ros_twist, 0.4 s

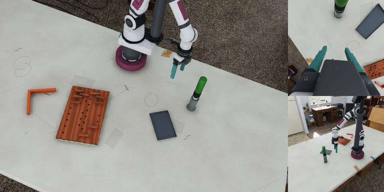R 106 276 160, 0 0 -100, 93 -36 0, 62. Camera 1062 356 1255, -56 -13 -82, -37 92 11

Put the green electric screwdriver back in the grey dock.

finished: true
